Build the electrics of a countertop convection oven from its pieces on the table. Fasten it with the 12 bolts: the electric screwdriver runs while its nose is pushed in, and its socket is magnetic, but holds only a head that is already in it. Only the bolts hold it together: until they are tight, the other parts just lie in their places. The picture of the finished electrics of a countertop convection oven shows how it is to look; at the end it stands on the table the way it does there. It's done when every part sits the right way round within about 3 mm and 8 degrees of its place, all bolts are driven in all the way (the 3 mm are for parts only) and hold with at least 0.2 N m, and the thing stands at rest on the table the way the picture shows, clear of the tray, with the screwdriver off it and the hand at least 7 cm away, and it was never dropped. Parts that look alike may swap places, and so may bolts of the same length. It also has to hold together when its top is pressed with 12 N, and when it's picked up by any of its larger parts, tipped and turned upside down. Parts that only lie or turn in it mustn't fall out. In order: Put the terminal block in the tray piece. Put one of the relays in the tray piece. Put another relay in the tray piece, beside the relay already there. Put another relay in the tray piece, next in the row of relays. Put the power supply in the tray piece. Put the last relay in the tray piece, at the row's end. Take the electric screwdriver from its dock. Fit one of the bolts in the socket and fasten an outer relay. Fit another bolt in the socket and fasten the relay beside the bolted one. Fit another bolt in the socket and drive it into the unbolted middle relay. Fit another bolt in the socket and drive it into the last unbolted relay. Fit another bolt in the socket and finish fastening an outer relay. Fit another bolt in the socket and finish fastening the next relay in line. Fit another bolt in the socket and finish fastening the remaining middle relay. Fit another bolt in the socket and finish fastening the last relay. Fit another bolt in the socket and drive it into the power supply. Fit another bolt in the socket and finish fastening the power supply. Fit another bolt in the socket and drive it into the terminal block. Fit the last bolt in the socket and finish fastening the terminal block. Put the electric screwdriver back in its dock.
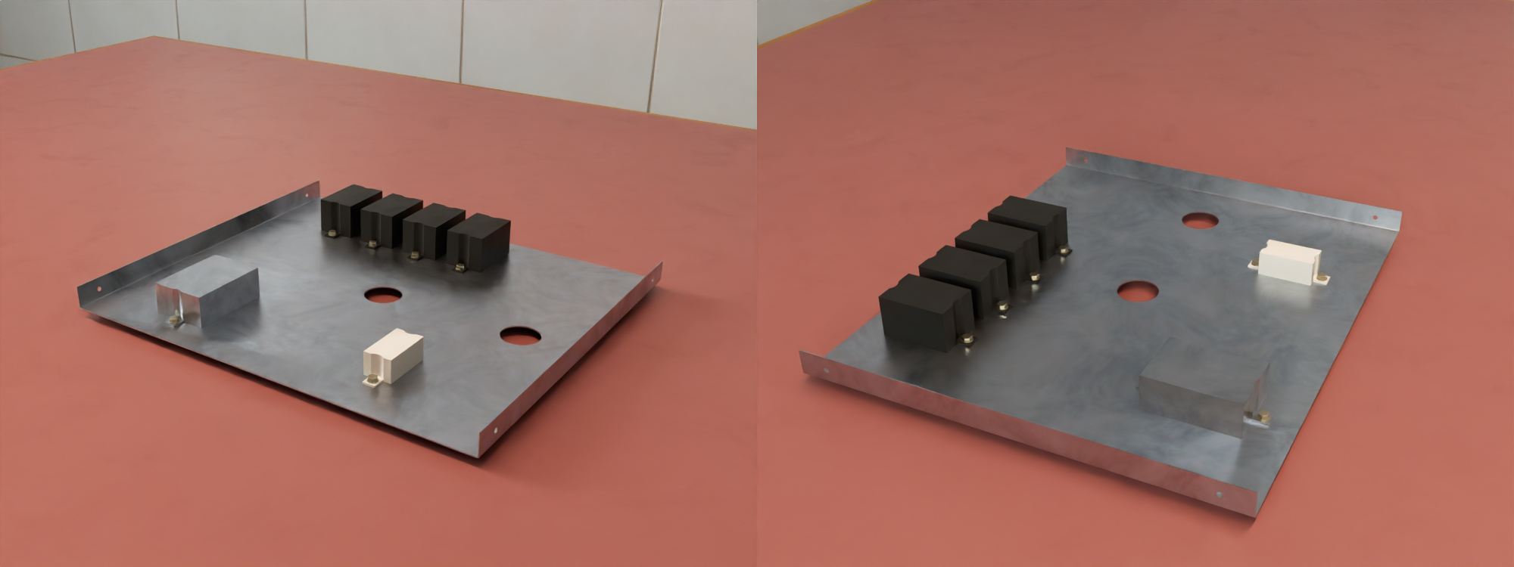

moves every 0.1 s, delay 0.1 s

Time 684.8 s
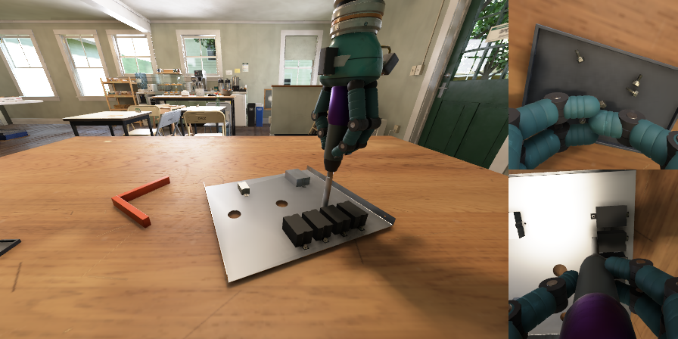C524 R534522323501600500535499406019t500482645i512517646m488519647e599470289 L382553292504600505596495528000t500505629i512496630m488497630e363452230 E500524

R500505501 L522493506507509494500
R499505500 L521493506507509494500
R499505499 L521493506506509494500
R499505499 L521493506506508493500
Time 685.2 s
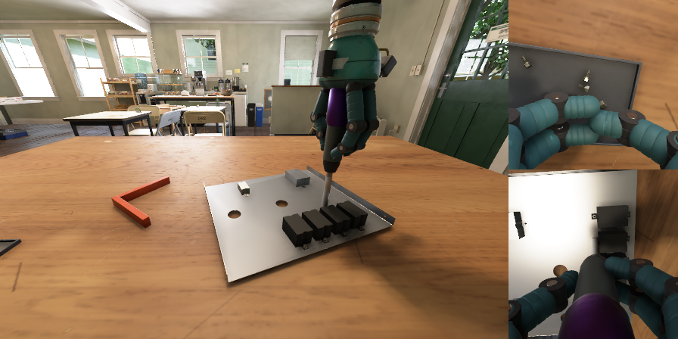C524 R533522323502600500535499406019t500482645i512517646m488519647e599470289 L392550295514598514598484513000t500505629i512496630m488497630e363450229 E500524

R499505498 L522494507506508493500
R500505497 L522495506506509493500
R502504497 L522496506505509493500
R503504498 L522495506505509493500
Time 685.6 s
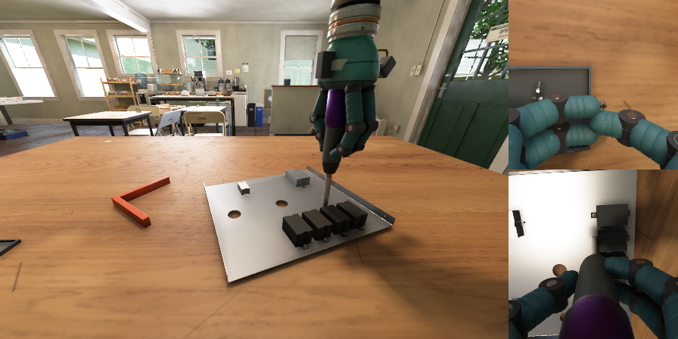C524 R533523322502600500535500406019t500482645i512517646m488519647e599470289 L401547298525595520597474499000t500505629i512496630m488497630e363449229 E500524

R503504499 L522495506505509492500
R503504500 L522495507505509492500
R502505501 L522496507505509492500
R501505502 L522495507505509492500
